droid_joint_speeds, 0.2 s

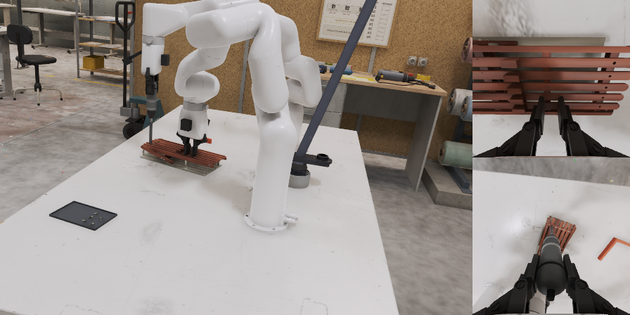R joints 49 23 -21 81 9 77 22, 553 -13 267, -1 1 -100, 9 -100 -1, 35. L joints -12 17 56 133 -23 39 -44, 383 25 73, 0 -1 -100, -97 24 -1, 20. Camera -16 1429 593, 15 -93 -35, -97 -20 10

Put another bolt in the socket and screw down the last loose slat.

[0.00, 0.00, 0.00, 0.01, 0.00, -0.01, 0.00, 0.78, 0.00, 0.00, 0.00, 0.00, 0.00, 0.00, 0.00, 0.78]
